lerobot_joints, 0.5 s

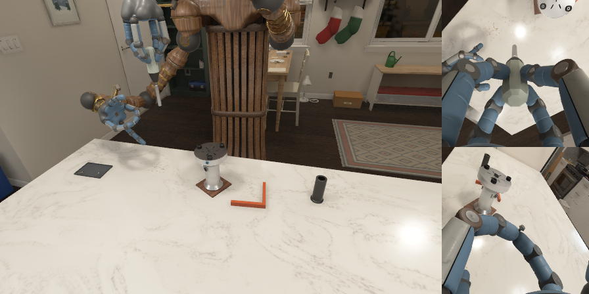R joints 91 40 -71 106 115 -81 43, 599 -344 1022, 34 92 -19, 88 -38 -27, 0, tips 0 -8 162, 132 0 168, 0 8 163, -131 0 169. L joints -4 112 -81 68 108 -106 -14, 624 -202 1287, 0 0 -100, 0 100 0, 27, tips 0 23 179, 24 0 178, 0 -24 178, -23 1 178. Torso joints 293. Base. Camera 1384 189 1434, -83 -18 -53, -19 98 -5
{"right_j1.pos": 91.1, "right_j2.pos": 40.2, "right_j3.pos": -71.2, "right_j4.pos": 106.2, "right_j5.pos": 115.4, "right_j6.pos": -80.5, "right_j7.pos": 43.3, "right_grip.pos": 0, "right_thumb_x.pos": 0.0, "right_thumb_y.pos": -7.7, "right_thumb_z.pos": 162.4, "right_index_x.pos": 131.6, "right_index_y.pos": 0.0, "right_index_z.pos": 168.2, "right_middle_x.pos": -0.4, "right_middle_y.pos": 8.4, "right_middle_z.pos": 162.6, "right_ring_x.pos": -131.4, "right_ring_y.pos": 0.1, "right_ring_z.pos": 168.7, "left_j1.pos": -3.6, "left_j2.pos": 112.3, "left_j3.pos": -80.8, "left_j4.pos": 68.4, "left_j5.pos": 108.1, "left_j6.pos": -105.9, "left_j7.pos": -13.8, "left_grip.pos": 14, "left_thumb_x.pos": 0.0, "left_thumb_y.pos": 22.9, "left_thumb_z.pos": 178.6, "left_index_x.pos": 23.8, "left_index_y.pos": 0.5, "left_index_z.pos": 177.8, "left_middle_x.pos": -0.2, "left_middle_y.pos": -23.8, "left_middle_z.pos": 178.3, "left_ring_x.pos": -22.8, "left_ring_y.pos": 0.6, "left_ring_z.pos": 178.2, "t1.pos": 293.0, "forward.pos": 0.0, "left.pos": 0.0, "turn_left.pos": 0.0}

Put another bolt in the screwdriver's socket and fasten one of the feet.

{"right_j1.pos": 92.0, "right_j2.pos": 25.9, "right_j3.pos": -70.6, "right_j4.pos": 105.8, "right_j5.pos": 119.9, "right_j6.pos": -80.3, "right_j7.pos": 26.1, "right_grip.pos": 0, "right_thumb_x.pos": 0.0, "right_thumb_y.pos": -5.7, "right_thumb_z.pos": 161.2, "right_index_x.pos": 131.7, "right_index_y.pos": 0.0, "right_index_z.pos": 168.1, "right_middle_x.pos": -0.7, "right_middle_y.pos": 5.6, "right_middle_z.pos": 160.6, "right_ring_x.pos": -131.0, "right_ring_y.pos": 0.0, "right_ring_z.pos": 168.9, "left_j1.pos": -3.6, "left_j2.pos": 112.3, "left_j3.pos": -80.8, "left_j4.pos": 68.3, "left_j5.pos": 108.1, "left_j6.pos": -106.0, "left_j7.pos": -13.9, "left_grip.pos": 6, "left_thumb_x.pos": 1.0, "left_thumb_y.pos": -1.2, "left_thumb_z.pos": 163.7, "left_index_x.pos": -6.1, "left_index_y.pos": 1.3, "left_index_z.pos": 158.8, "left_middle_x.pos": 0.0, "left_middle_y.pos": 9.8, "left_middle_z.pos": 155.6, "left_ring_x.pos": 6.2, "left_ring_y.pos": 1.4, "left_ring_z.pos": 160.1, "t1.pos": 293.4, "forward.pos": 0.1, "left.pos": 0.1, "turn_left.pos": 0.0}
